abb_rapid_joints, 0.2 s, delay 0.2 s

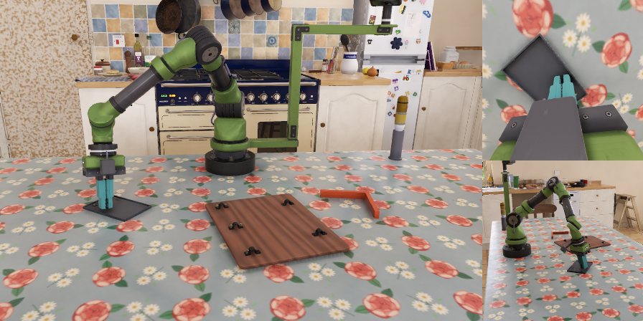R joints 15 49 -51 103 -98 -62 71, 313 -339 19, 23 0 -97, 45 -88 11, 6. Camera 1259 -83 433, -95 9 -31, 9 100 1
MoveAbsJ [14.6,49.1,-51.2,103.0,-98.3,-62.4,71.1], vmax, fine, tool0;
g_MoveTo 6.1;

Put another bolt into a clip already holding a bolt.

MoveAbsJ [14.7,49.3,-51.0,103.1,-98.1,-62.2,70.8], vmax, fine, tool0;
g_MoveTo 21.1;
